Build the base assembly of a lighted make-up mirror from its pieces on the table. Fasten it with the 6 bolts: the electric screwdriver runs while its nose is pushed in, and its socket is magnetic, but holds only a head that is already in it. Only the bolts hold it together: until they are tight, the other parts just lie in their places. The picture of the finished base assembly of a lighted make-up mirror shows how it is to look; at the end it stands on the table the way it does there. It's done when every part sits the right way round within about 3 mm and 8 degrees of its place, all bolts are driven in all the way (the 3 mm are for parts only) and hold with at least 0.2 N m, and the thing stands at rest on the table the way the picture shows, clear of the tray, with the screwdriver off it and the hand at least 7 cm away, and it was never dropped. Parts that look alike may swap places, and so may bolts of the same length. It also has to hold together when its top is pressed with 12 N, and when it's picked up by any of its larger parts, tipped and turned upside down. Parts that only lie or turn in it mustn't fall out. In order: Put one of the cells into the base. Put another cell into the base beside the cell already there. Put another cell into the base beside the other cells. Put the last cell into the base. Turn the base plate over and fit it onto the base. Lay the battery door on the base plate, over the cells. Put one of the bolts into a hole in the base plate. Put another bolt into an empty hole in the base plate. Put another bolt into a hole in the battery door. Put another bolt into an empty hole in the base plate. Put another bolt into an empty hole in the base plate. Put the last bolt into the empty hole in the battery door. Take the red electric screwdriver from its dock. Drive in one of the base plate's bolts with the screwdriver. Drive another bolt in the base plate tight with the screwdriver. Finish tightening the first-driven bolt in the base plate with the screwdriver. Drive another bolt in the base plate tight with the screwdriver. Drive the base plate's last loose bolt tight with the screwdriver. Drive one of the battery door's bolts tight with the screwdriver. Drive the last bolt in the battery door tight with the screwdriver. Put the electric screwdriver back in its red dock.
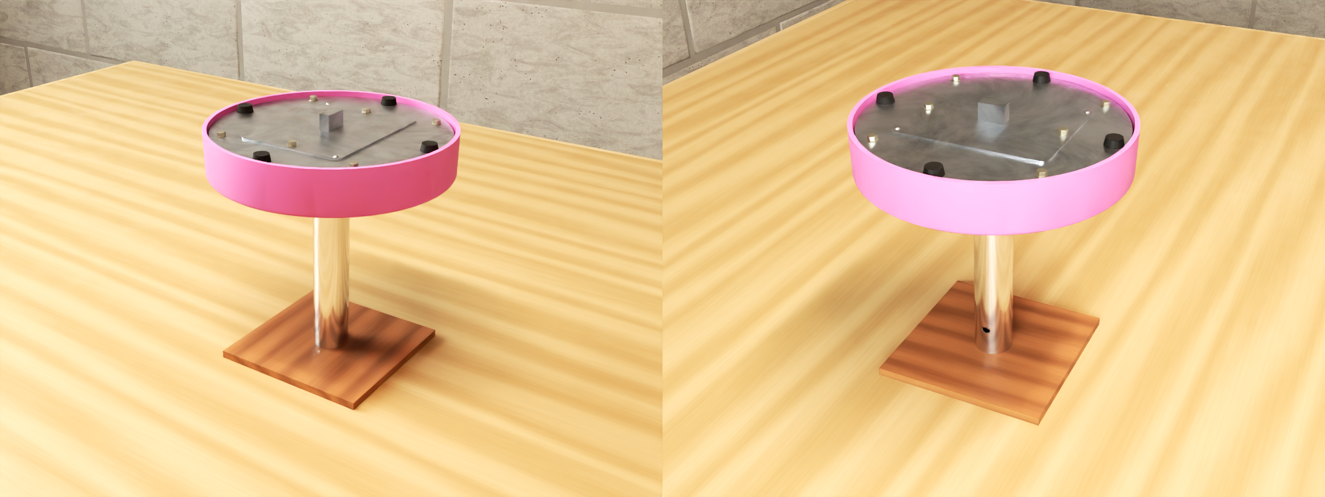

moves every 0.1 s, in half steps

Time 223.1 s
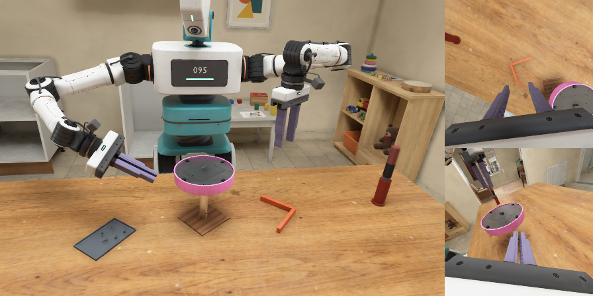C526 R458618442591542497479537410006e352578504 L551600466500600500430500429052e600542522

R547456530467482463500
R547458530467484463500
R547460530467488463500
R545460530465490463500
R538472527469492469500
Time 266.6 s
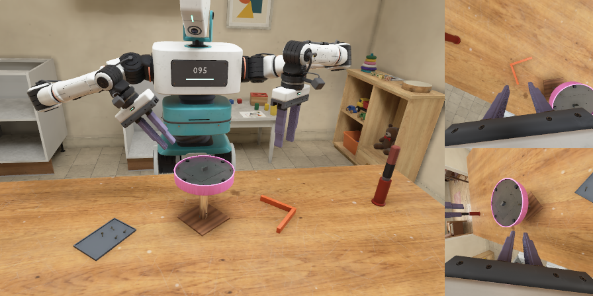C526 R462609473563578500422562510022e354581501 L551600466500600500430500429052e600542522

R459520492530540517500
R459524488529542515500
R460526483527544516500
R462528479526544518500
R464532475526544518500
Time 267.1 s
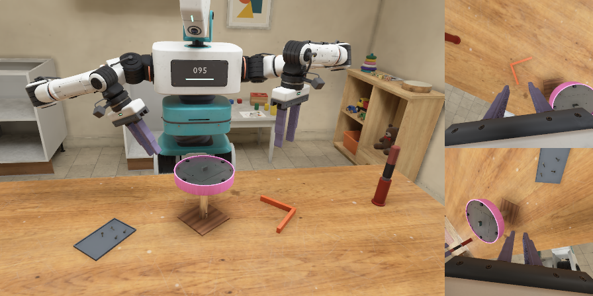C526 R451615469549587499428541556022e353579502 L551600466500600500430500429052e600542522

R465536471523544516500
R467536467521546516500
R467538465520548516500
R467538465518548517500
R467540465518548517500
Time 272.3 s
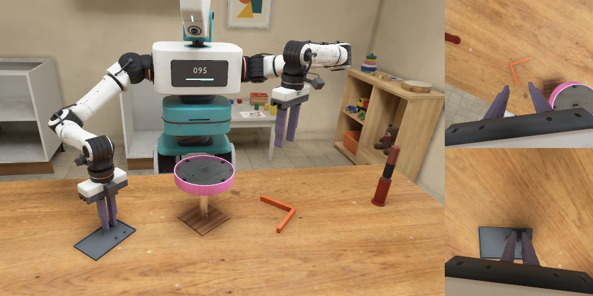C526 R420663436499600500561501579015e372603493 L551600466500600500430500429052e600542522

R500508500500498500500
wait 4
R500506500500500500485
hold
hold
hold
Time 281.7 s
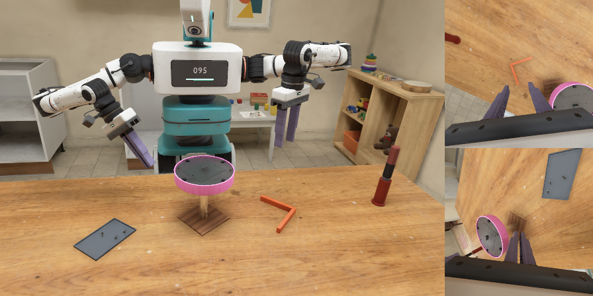C526 R452618457560578483434560545006e353590509 L551600466500600500430500429052e600542522

R537470515465462489500
R539472515463462489500
R539474513461462489500
R541476510459464490500
R543478510459466490500
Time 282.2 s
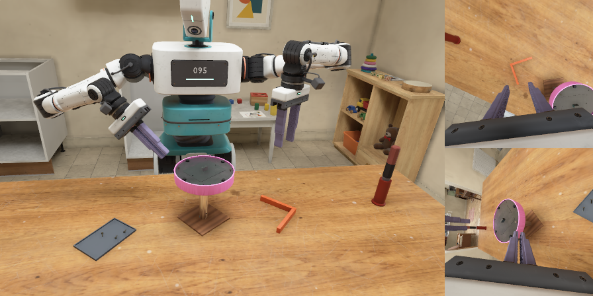C526 R462610462573565480433574496006e352591511 L551600466500600500430500429052e600542522

R545480506457468492500
R545482504457470492500
R547484504455472492500
R548486502455472492500
R550488500453474492500
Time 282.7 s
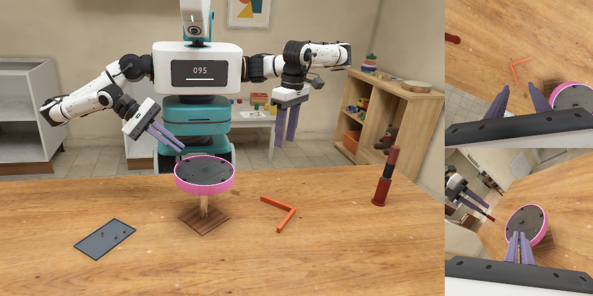C526 R475606463584550478446566448006e356599510 L551600466500600500430500429052e600542522

R552492495451476492500
R552494495451478492500
R552494495451478492500
R552494495449480492500
R552496495449484492500
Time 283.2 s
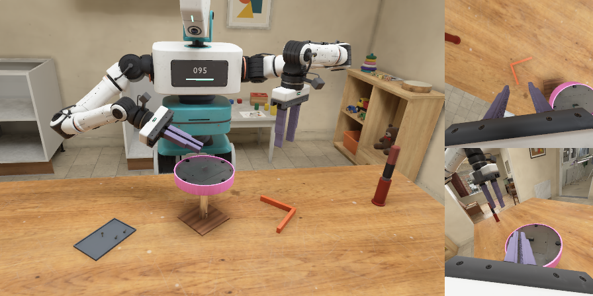C526 R489605462591533476465536414006e364609509 L551600466500600500430500429052e600542522

R552496495449486494500
R550498496449486494500
R544508496455490494500
R532522499467494495500
R518530500480496498500
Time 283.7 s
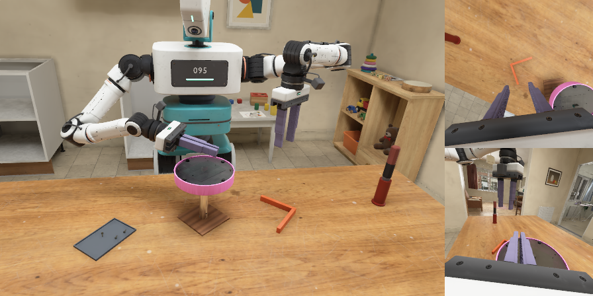C526 R501608461595518475474501403006e372617509 L551600466500600500430500429052e600542522

R506532499
R502524500
R500512500500500500500
hold
hold
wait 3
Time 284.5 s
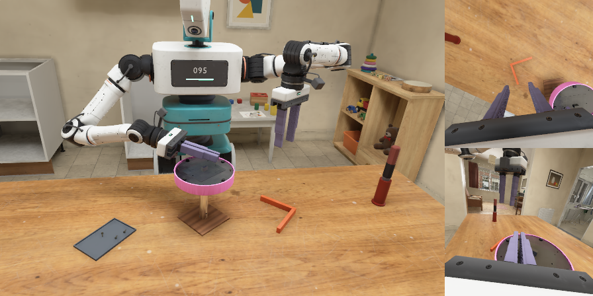C526 R501612461595517475475499403006e372617510 L551600466500600500430500429052e600542522

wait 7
R498502500
R496504500
R496504500
R496506500
R498506500
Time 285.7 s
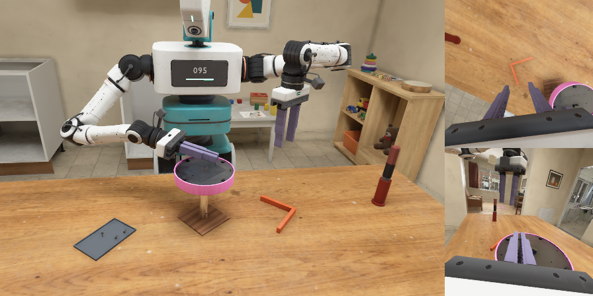C526 R501613461595517475475499403006e371617511 L551600466500600500430500429052e600542522

R500504500
R502504500
hold
R500502500
hold
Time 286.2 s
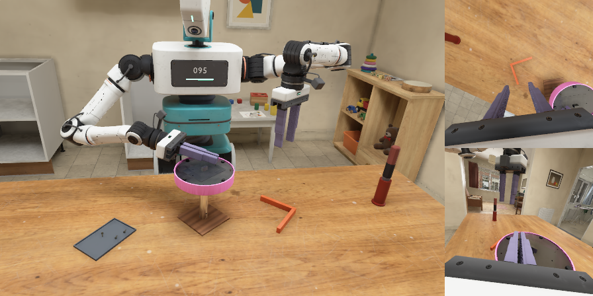C526 R501613461595517475475499403006e371617511 L551600466500600500430500429052e600542522

R500504500
R500506500
R500506500
R500506500
hold
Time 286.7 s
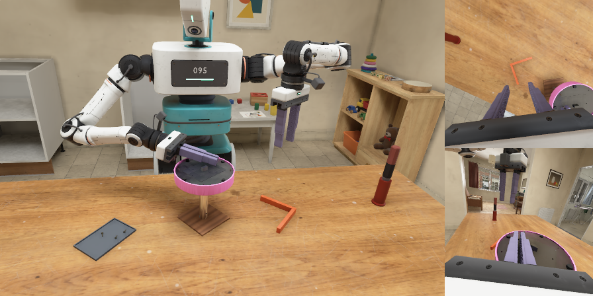C526 R501615461595517475475499403006e371617511 L551600466500600500430500429052e600542522

R500502500
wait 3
R500500500500500500514
R500500500500500500509
hold
hold
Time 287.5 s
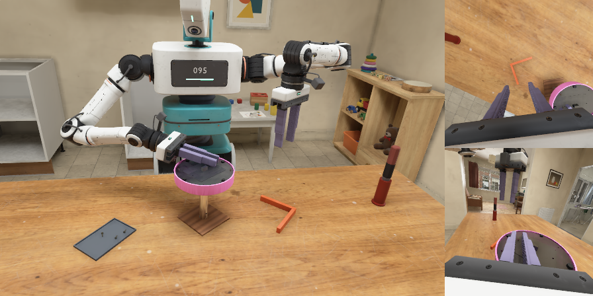C526 R501615461595517475475499403015e371617511 L551600466500600500430500429052e600542522

hold
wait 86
R496494500
R488480501500500502500
R474468496503500506507
R450464482507500513500
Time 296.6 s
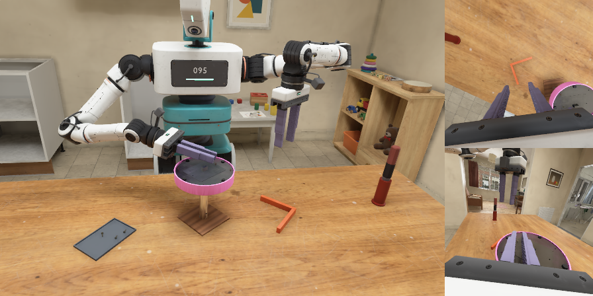C526 R498611460595520475475499403015e368614511 L551600466500600500430500429052e600542522

R433468466512500523500
R424480454515502533500
R421490447517504537500
R417498445517504539500
R415508445518504541500
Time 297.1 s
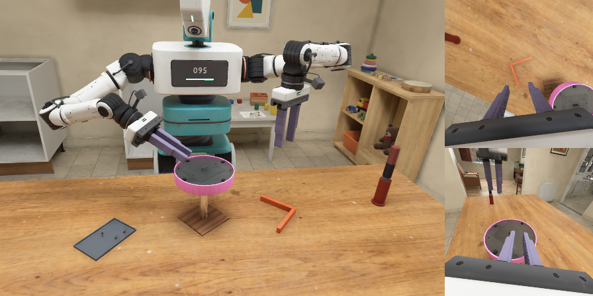C526 R477607448584550478472505404022e360596502 L551600466500600500430500429052e600542522

R415522447518504541500
R415538449520506542500
R420554453518506543500
R424564458516506543500
R426572462516508543500
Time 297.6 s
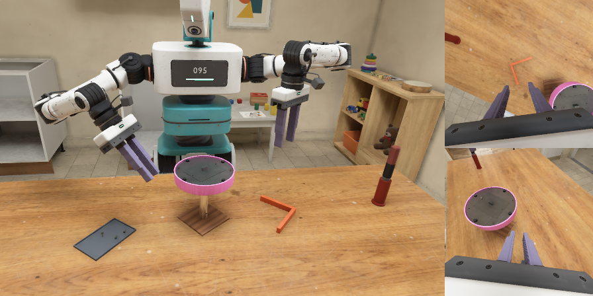C526 R454618435557581486465509407022e364589492 L551600466500600500430500429052e600542522

R431576464516508541500
R435578464514508541500
R435578464512508541500
R437578465511508539500
R439576469511508537500
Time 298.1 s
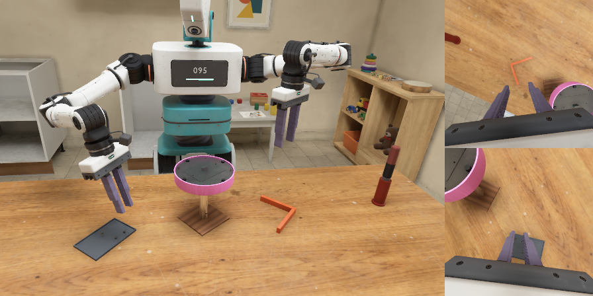C526 R436639425523597496455506411022e373588484 L551600466500600500430500429052e600542522

R445574473509506535500
R454568476506504528500
R471560485504504518500
R485550491501502510500
R496542496
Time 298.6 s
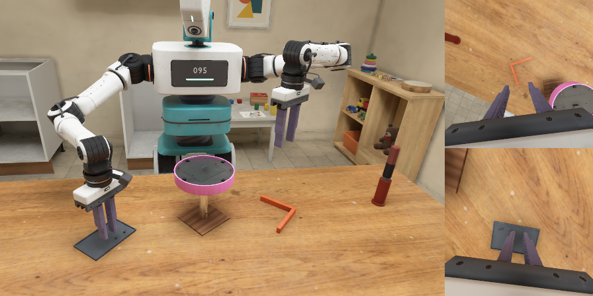C526 R425656420501600502451502413022e381591479 L551600466500600500430500429052e600542522

R500530498
R500514500
hold
R500500500
hold
hold
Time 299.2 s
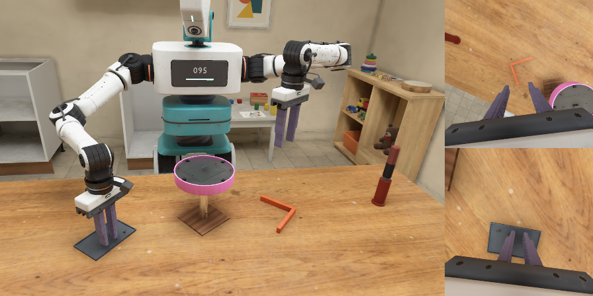C526 R425660420501600501451501413022e381592480 L551600466500600500430500429052e600542522

hold
hold
hold
hold
hold
hold
hold
hold
hold
hold
hold
hold
hold
hold
hold
hold
hold
hold
hold
hold
R500500500500500500526
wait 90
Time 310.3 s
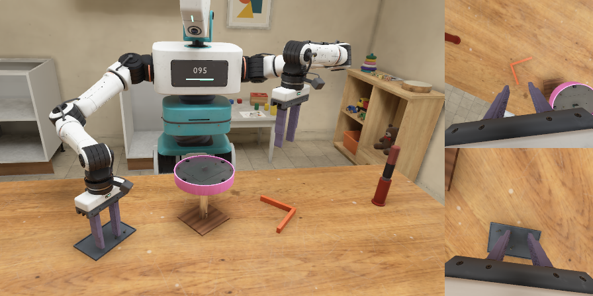C526 R425660420501600501451502413048e381592480 L551600466500600500430500429052e600542522

R500496500500498500500
R498486502500488500500
R496478504502474500474
R495480507502462502500
R495488507504452502500
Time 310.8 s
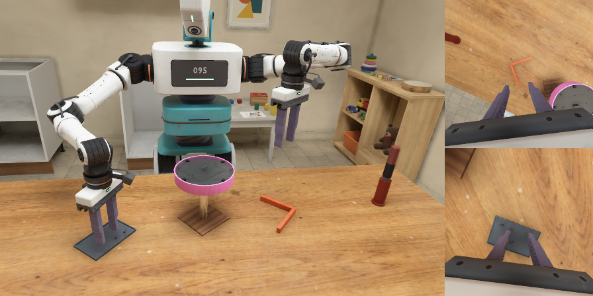C526 R424656421500600502472502404042e380590479 L551600466500600500430500429052e600542522

R493492509504448500500
R493492509504450500500
R493494509504450500500
R495496508506448499500
R495496508506448499500
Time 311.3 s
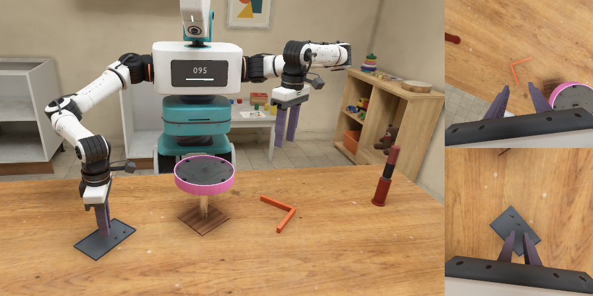C526 R422654423498600506521507402022e379588479 L551600466500600500430500429052e600542522

R495496507506450499500
R493496509506450497500
R493496509506448497500
R493496509504448498500
R493496509506450497500
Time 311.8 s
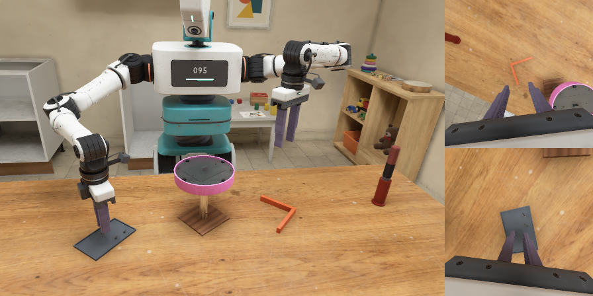C526 R420653425496599510565510424022e378586479 L551600466500600500430500429052e600542522

R493496509506450497500
R493496507506448497500
R493496509506448495500
R493496509506450495500
R493498509508450495500
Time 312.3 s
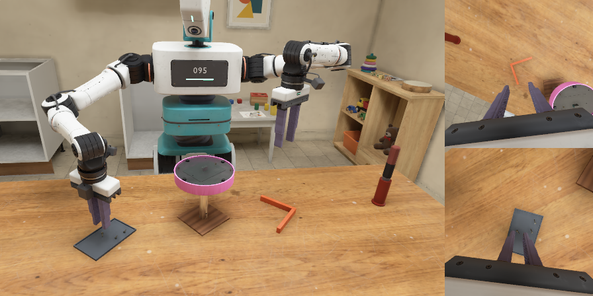C526 R418652427494599513593510464022e377584479 L551600466500600500430500429052e600542522

R493498509508450495500
R495500508506450495500
R493502509505448493500
R493504509507448493500
R493506507507450493500
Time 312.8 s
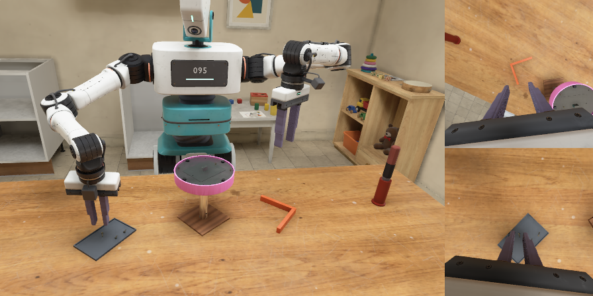C526 R416653429493598517599505512022e376583479 L551600466500600500430500429052e600542522

R495514508507452493500
R495522507506458495500
R496530504504474498500
R500528502
R500516500500498500500
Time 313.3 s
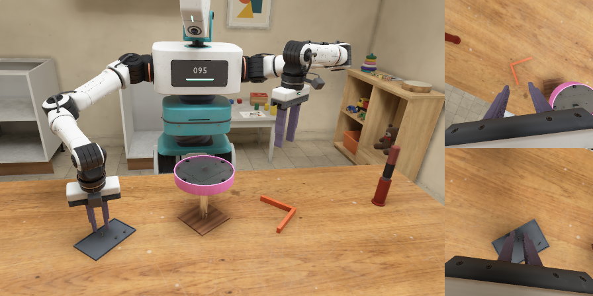C526 R415659430492598518593501537022e377585479 L551600466500600500430500429052e600542522

R500506500
hold
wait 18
R500500500500500500493
R502504500500502500500
R502508500500504498500
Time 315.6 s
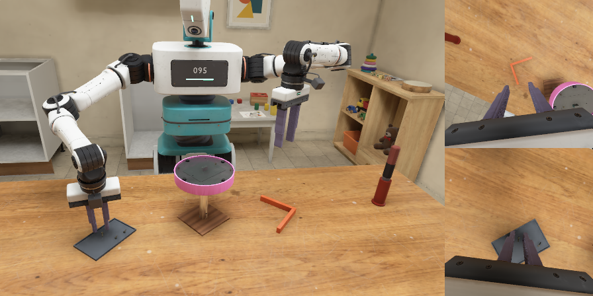C526 R415659430492598518593501537022e377586479 L551600466500600500430500429052e600542522

R502512500500504498500
R500512500500504500500
R500512502
R498510502
hold
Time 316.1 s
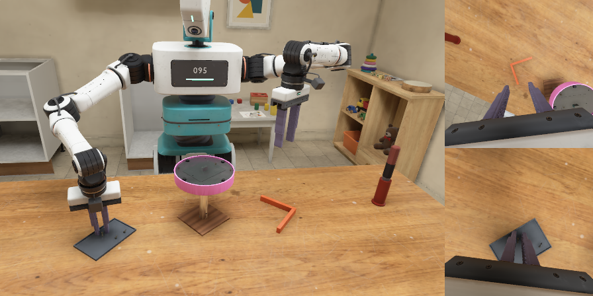C526 R415663430493598519594501534015e378587480 L551600466500600500430500429052e600542522

hold
R500502500
hold
R500502500500500500485
hold
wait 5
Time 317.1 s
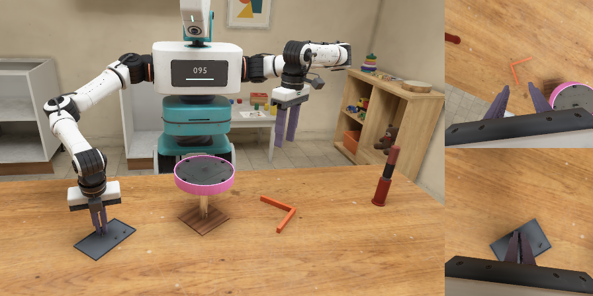C526 R415663430493598518594501534006e378587480 L551600466500600500430500429052e600542522

hold
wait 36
R500488502
R502468502500502498500
R513444507501510492500
R527428516503520486500
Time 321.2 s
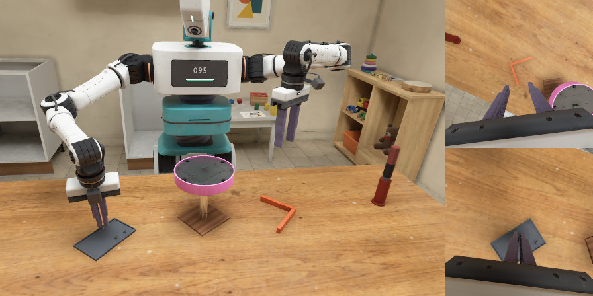C526 R417654431498598519596497529006e376585480 L551600466500600500430500429052e600542522

R540426523506530479500
R553432528510538473500
R557438529513542471500
R559440529515542471500
R561440529517542468500
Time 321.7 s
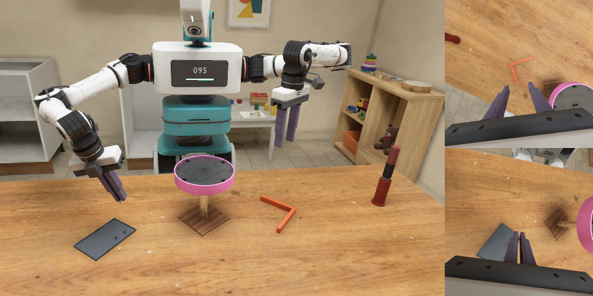C526 R432636439529593523596472491006e369582484 L551600466500600500430500429052e600542522

R559438531521540470500
R559438531523538470500
R559442531525536470500
R559444531530534471500
R561446533532534471500
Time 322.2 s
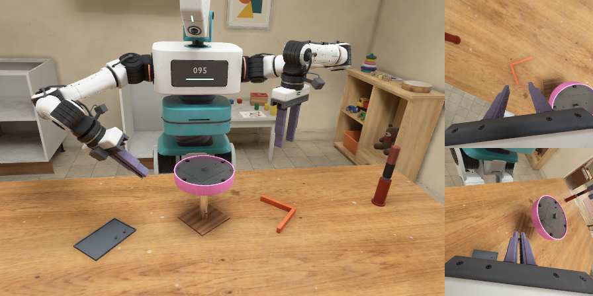C526 R448620448561574527575456451006e364583489 L551600466500600500430500429052e600542522

R563450533534532471500
R563456533536530471500
R563462533538526473500
R565464534538524473500
R567470536540522472500
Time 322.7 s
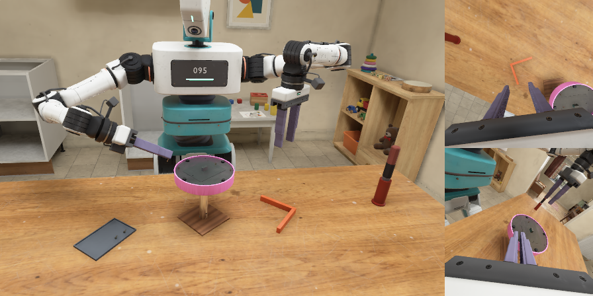C526 R466609458584545529547463420006e361587495 L551600466500600500430500429052e600542522

R570478538542520472500
R572484540542516472500
R572488540544514472500
R570492540544512472500
R563496537542508474500
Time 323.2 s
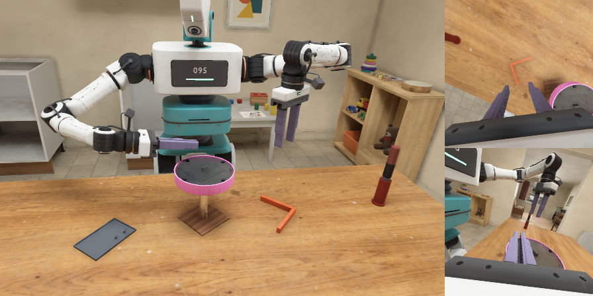C526 R486605469596510528529490405006e364599499 L551600466500600500430500429052e600542522

R549506528532504481500
R530520517519502488500
R515530509507502493500
R504532504
R500522502
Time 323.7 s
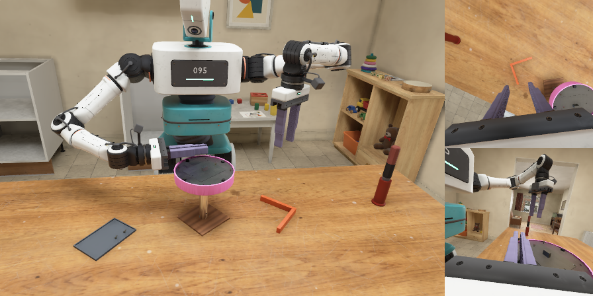C526 R492611473596498527527500404006e369608502 L551600466500600500430500429052e600542522

R500508502500500502500
R500502500
hold
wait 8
R500502500
R500506498
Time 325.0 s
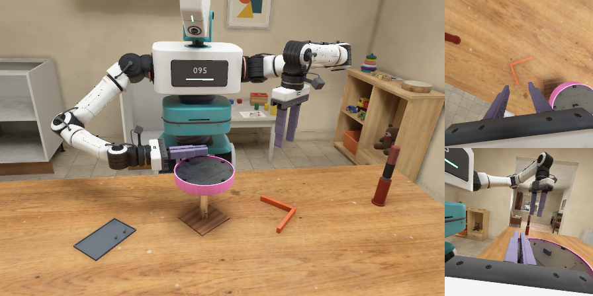C526 R492611473596499527527501404006e369608502 L551600466500600500430500429052e600542522

R500508496
R500508496
R500506498
R500504500
R500504500
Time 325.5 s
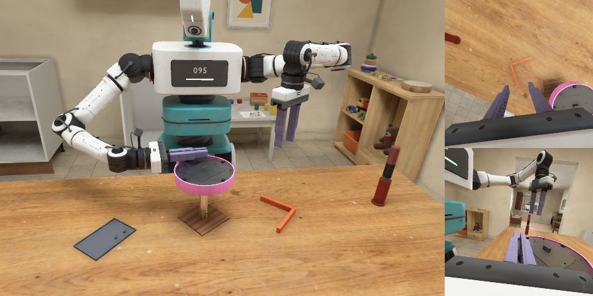C526 R492613472596499527527501404006e369609502 L551600466500600500430500429052e600542522

R500504500
hold
R500504500
hold
R500506500
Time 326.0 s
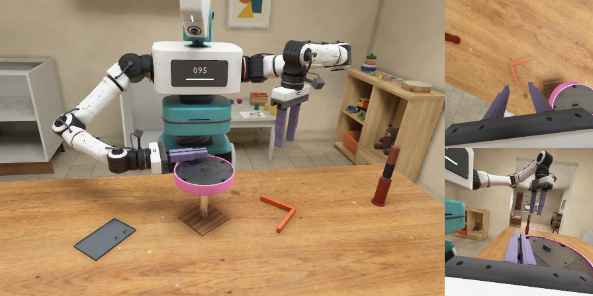C526 R492613472596498527527501404006e369609502 L551600466500600500430500429052e600542522

R500508500
hold
R500500500500500500500
hold
R500500500500500502500
hold
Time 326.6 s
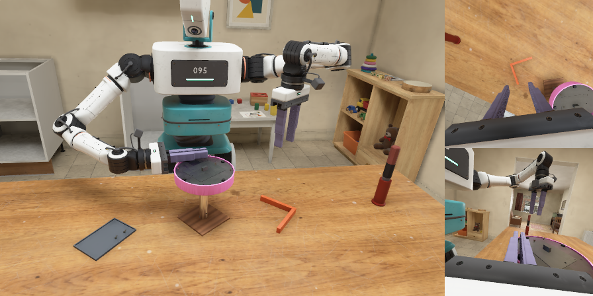C526 R492613472596498527527501404006e369610502 L551600466500600500430500429052e600542522

hold
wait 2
R500502500
hold
R500504502
hold
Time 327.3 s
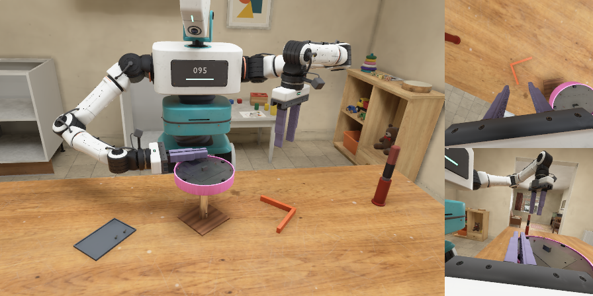C526 R492613472596498527527500404006e369610503 L551600466500600500430500429052e600542522

R498504502
hold
R498504500
R498504498
hold
R500504496
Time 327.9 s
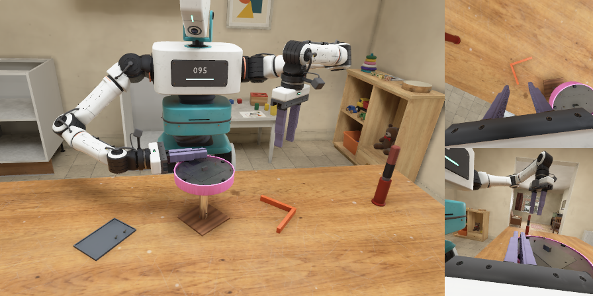C526 R491613472596498527527501404006e369609503 L551600466500600500430500429052e600542522

hold
R502504498
hold
R504506500
R504504500
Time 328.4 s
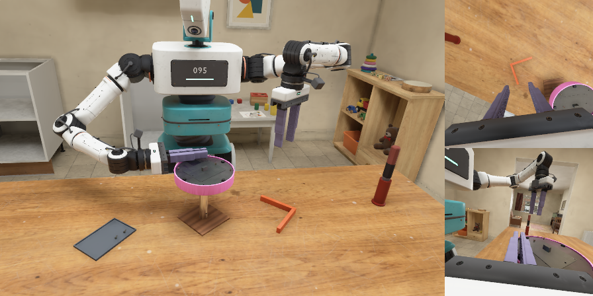C526 R492613472596497527527500404006e370610502 L551600466500600500430500429052e600542522

R502504502
hold
R500504502
R498504502
hold
R498504500
hold
R498504498
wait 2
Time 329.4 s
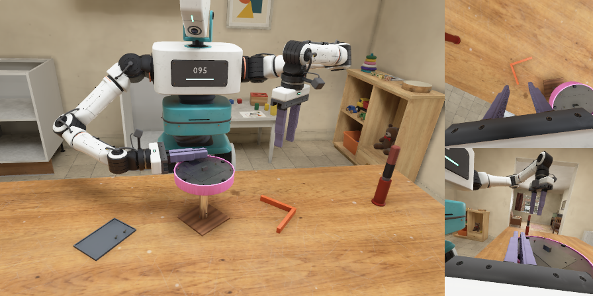C526 R492613472596497527527501404006e369610503 L551600466500600500430500429052e600542522

hold
Re525544528
R500504498
R502504498
R504504496
